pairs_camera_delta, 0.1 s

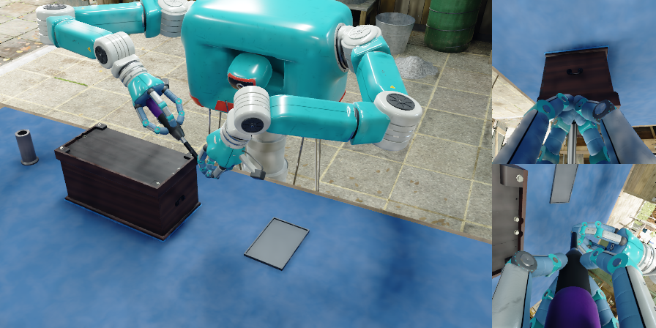R -162 -85 1148, 61 79 -10, 17 -26 -95, 22, tips 0 -18 122, 18 0 122, 0 18 122, -18 0 122. L -78 14 1129, -42 53 74, 4 83 -56, 0, tips 0 5 124, 6 0 124, 0 -5 124, -5 0 124. Base. Camera 837, 0 -83 -56

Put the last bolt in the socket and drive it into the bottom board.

R: position x=+2 y=+0 z=-1 rotation rx=-0.7 ry=-1.1 rz=+0.2 grip=-15 thumb thumb_x=-1 thumb_y=+23 thumb_z=-15 index index_x=-31 index_y=-2 index_z=-21 middle middle_x=-5 middle_y=-33 middle_z=-24 ring ring_x=+35 ring_y=-2 ring_z=-26 | L: position x=+0 y=-1 z=+0 thumb thumb_x=+0 thumb_y=-18 thumb_z=-12 index index_x=-25 index_y=+0 index_z=-18 middle middle_x=+0 middle_y=+23 middle_z=-17 ring ring_x=+23 ring_y=+0 ring_z=-16 | base forward=+0 left=+0 turn_left=+0.0
